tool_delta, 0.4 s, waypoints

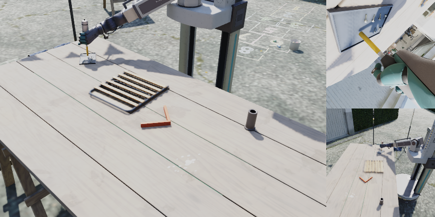R -512 740 1825, -99 11 8, -5 29 -96, 0, tips 36 65 102, 19 32 74, 6 29 74, -8 26 69, -21 27 69. Base. Camera 853, 1 56 83, 100 -1 0

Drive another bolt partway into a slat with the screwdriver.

R485510478497502498500t498504498i500501491m500500499r500503483l503500482
